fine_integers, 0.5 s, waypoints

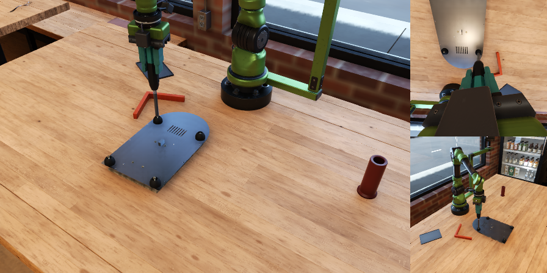R 305 -123 211, 0 -1 -100, 30 -95 1, 28. Camera 968 527 720, -63 -45 -63, -58 81 0
30504,-12295,21114,31000,4729,32,2753

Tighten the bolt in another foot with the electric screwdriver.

30123,-12574,20974,31063,4751,13,35
